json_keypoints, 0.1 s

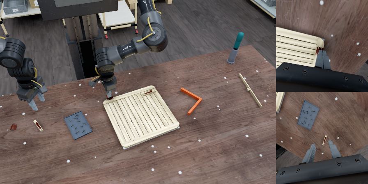R 432 -271 203, 0 0 -100, 81 -58 0, 43. L 340 51 55, 1 -1 -100, -99 -13 -1, 0. Base. Camera 1188 -61 1007, -64 21 -74, 30 95 1
{"right": {"points": [431.4, -271.2, 322.9, 406.1, -252.3, 202.9, 457.6, -289.2, 202.9]}, "left": {"points": [339.6, 51.9, 174.9, 330.6, 49.9, 54.9, 350.4, 52.4, 55.0]}, "base": [0.0, 0.0, 0.000]}

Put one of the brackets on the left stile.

{"right": {"points": [431.4, -270.5, 323.0, 406.1, -251.6, 203.0, 457.6, -288.5, 203.1]}, "left": {"points": [340.0, 53.2, 167.8, 331.0, 50.8, 47.7, 350.8, 53.3, 47.9]}}
